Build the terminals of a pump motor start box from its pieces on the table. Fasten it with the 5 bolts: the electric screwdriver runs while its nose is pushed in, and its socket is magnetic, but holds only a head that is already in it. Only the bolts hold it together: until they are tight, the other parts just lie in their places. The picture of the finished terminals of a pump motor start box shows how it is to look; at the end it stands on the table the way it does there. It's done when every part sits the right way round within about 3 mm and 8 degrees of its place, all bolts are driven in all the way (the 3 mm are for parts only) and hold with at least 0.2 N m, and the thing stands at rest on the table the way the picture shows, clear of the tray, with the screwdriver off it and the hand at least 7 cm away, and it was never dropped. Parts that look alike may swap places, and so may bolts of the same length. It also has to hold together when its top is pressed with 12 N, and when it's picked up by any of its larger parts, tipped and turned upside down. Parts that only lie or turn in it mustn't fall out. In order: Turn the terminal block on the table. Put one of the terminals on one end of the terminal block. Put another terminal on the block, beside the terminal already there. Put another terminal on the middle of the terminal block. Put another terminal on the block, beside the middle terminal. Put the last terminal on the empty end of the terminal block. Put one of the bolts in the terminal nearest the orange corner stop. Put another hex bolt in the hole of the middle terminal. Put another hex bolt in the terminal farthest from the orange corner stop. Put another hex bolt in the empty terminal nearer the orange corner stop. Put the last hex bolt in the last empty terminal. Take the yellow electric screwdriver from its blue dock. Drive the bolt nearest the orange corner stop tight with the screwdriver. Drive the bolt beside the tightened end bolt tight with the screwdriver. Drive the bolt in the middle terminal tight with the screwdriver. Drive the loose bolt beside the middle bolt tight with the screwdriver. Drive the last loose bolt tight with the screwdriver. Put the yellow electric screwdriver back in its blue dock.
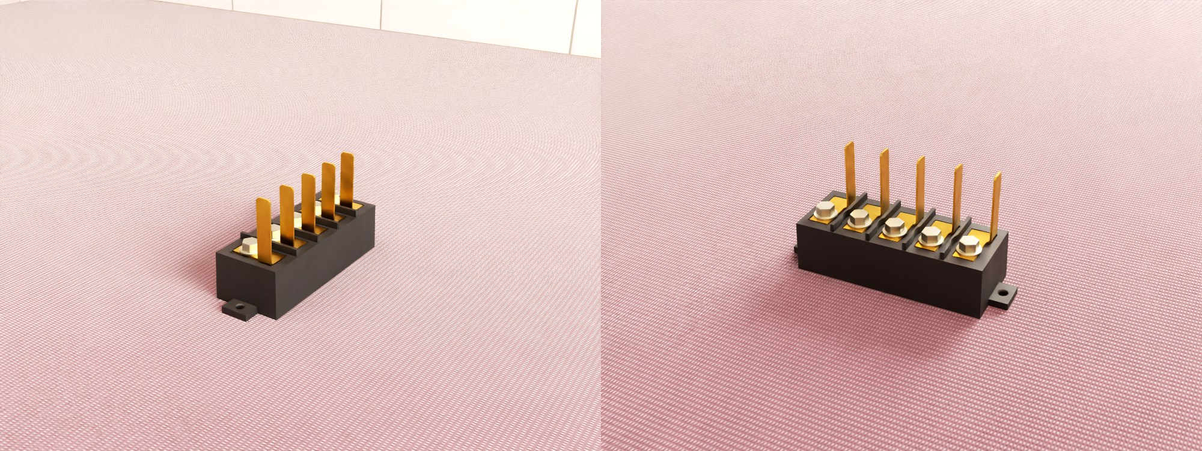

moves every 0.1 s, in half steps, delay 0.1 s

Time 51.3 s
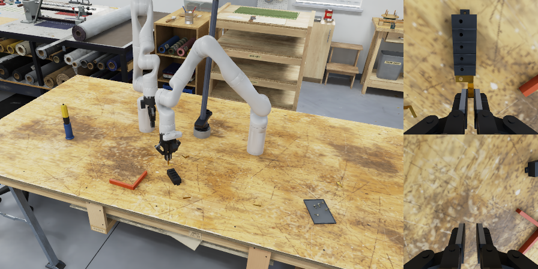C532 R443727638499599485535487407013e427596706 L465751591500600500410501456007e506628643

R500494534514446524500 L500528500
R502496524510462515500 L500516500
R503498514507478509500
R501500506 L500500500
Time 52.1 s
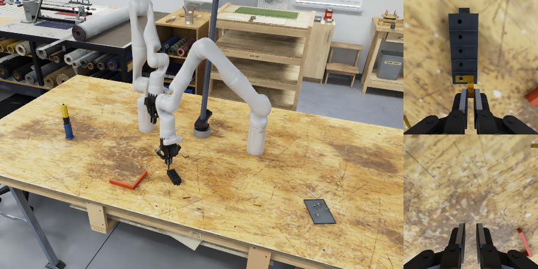C532 R443727643489599491563500422013e426596704 L465755591500600500410500456007e505629642

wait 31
L500500500502500502500
L502502500501500506500
L502506498501498508500
L502508498501498510500
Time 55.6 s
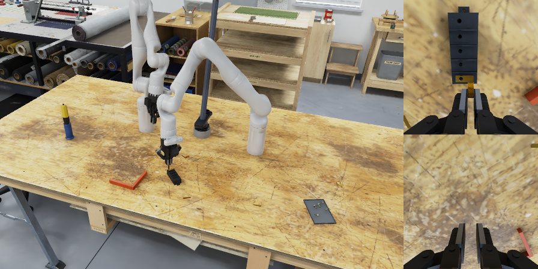C532 R443727643489599491563500422013e426596704 L466755591497600501410497456007e506628641

L502506500
L502504500502500504500e502498500
L502502500
hold
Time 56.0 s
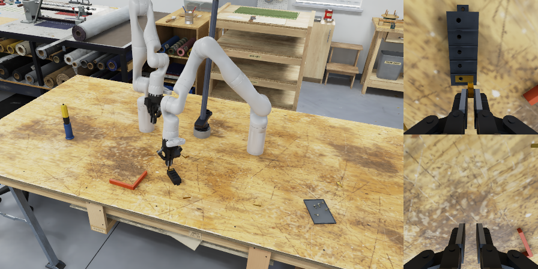C532 R443727643489599491563500422013e426596704 L466756591493600502411494455007e507627640

L504502500500500498500
hold
L500504498499500494500
L500504498499500492500
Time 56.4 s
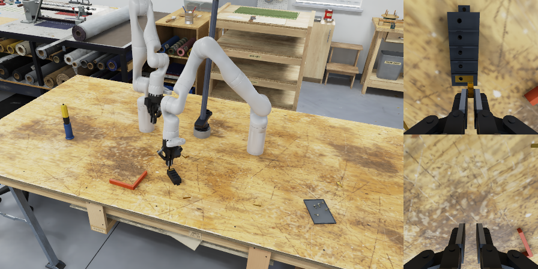C532 R443727643489599491563500422013e426596704 L466756591495600502411496455007e506628640

L500504498499500492500
L500504498499500494500
L498504500498500496500
hold
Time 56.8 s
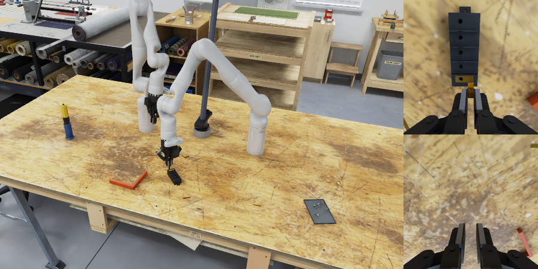C532 R443727643489599491563500422013e426596704 L466756591499600501411500455007e504630642

L498504500
hold
hold
hold
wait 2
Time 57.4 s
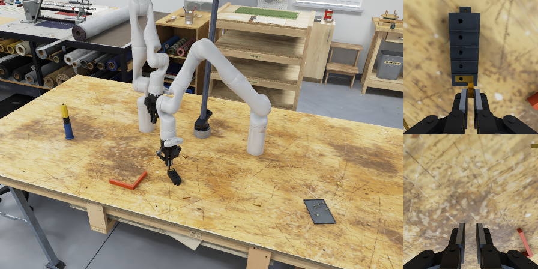C532 R443727643489599491563500422013e426596704 L466756591500600501411500455007e504630642

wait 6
L500504500500500500514
L500504500500500500508
hold
L498498500
hold
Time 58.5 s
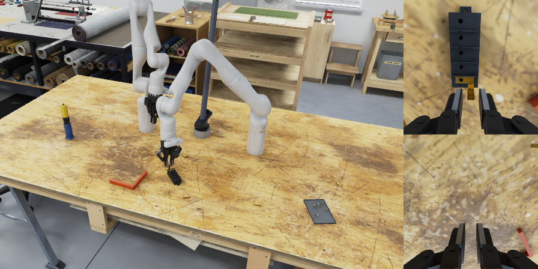C532 R443727643489599491563500422013e426596704 L466757591500600501411500455015e503630642

R504504498 L498496500
R512508497 L498494500
R527518493 L498486500
R539530488e488502422 L500480500
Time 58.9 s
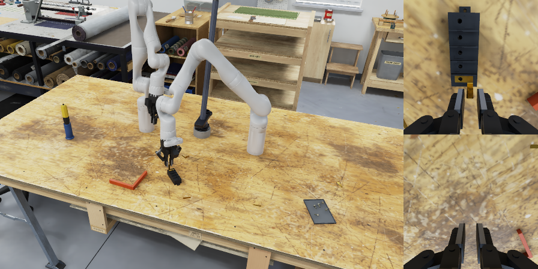C532 R444728643489599491563500422013e423596698 L466756591500600500411500455015e504630642

R550538483 L500474500
R560546480e523510396 L500472500500502500500
R567550479 L502472496500506502500
R571550477 L509468493502516504500
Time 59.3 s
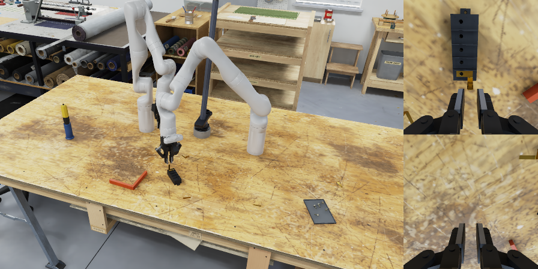C532 R455736639489599491563500422013e426598677 L466751591499600500410499456015e507627643

R573552475 L517466490503528508500
R571550477 L526466487503542512500e563448454
R565546479 L530470485502550516500e581442436
R561542478 L532472483500552518500e590446429
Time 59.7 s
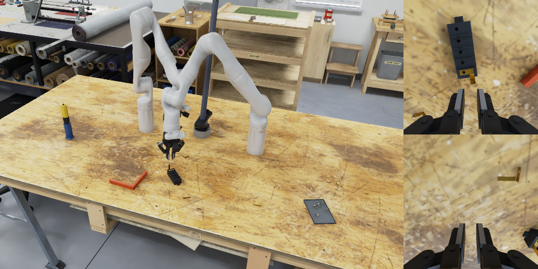C532 R470747634488599491562500422013e438605658 L470744589493600503402493479015e519617634

R556540482 L530474485498552518500e590454431
R552538481 L530476485496550518500e587462435
R548534483e549528471 L530476485496548518500e585470438
R540528484 L528478485496546518500e582476444
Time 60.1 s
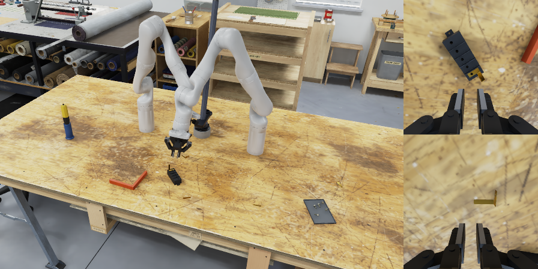C532 R482756630489599491562500422013e450612648 L476739585482598506403481517015e537609620

R535524488 L528478485494544519500e580482450
R529522489 L528480485494544519500e577486452
R523516492 L528478485492544519500e577490456
R511508495 L528478487492544517500e577494458
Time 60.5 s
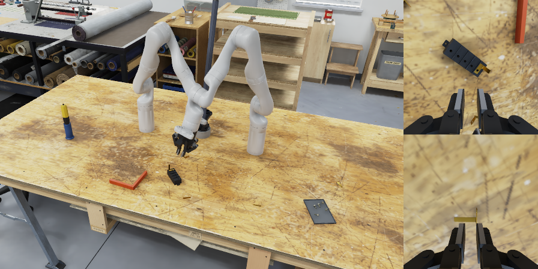C532 R489761628489599491562500422013e456616645 L482734582471595509418470549015e554606610

R508504497 L528478487490542519500e579498458
R504504498 L528480487490542519500e581502458
R502502498 L528480485488544521500e585506457
L530478485488546521500e589512455
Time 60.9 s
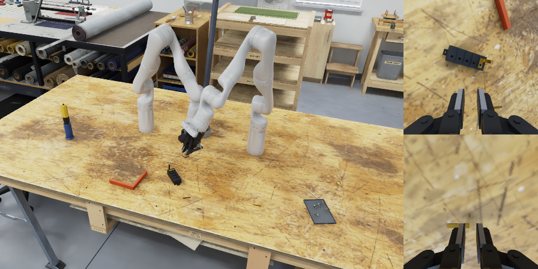C532 R490762627489599491563500422013e457617644 L488729579462592512442466574015e571606602

L530478485486544523500e595518452
L528476485483544524500e604526450
L530478485483546524500e608538445
L532478483481546526500e617552440
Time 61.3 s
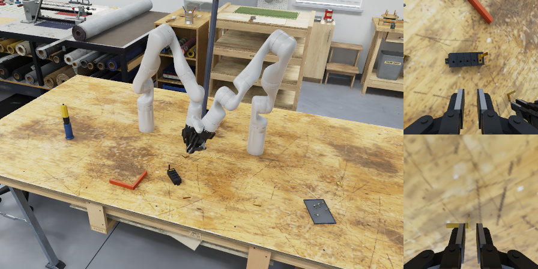C532 R490762627489599491563500422013e457617644 L494724576452586515476471592015e592610593

L532476483479548528500e627568437
L534476483477548528500e627580441
L532476481475546528500
L530480483477540526500
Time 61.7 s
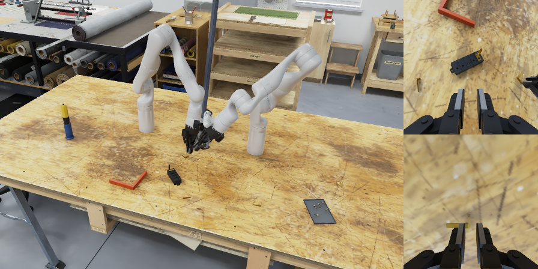C532 R490762627489599491563500422013e457617644 L501719573442579519514487598015e617624582

L519486488484528518500
L511494493491514511500
L502498498498506504500
hold
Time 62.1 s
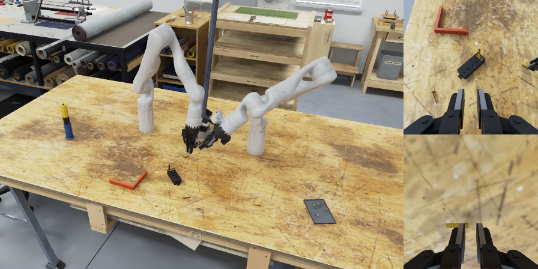C532 R490762627489599491563500422013e457617644 L505716570436574521532501595015e625631580

hold
L500502502
hold
hold
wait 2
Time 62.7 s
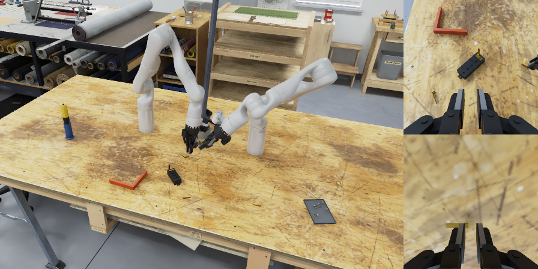C532 R490762627489599491563500422013e457617644 L505716570437574522532500595015e625631580

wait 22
R500502500
R500506500
R498512500502502500500
R496518500
R494522497500504500500
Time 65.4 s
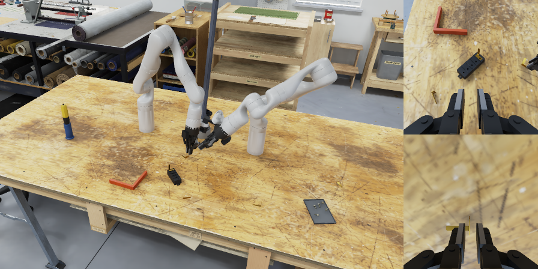C532 R490764627489599492562500421013e458618643 L505716570437574522532500595015e625631580

R496524500
R496520500
R498510500
R502504500
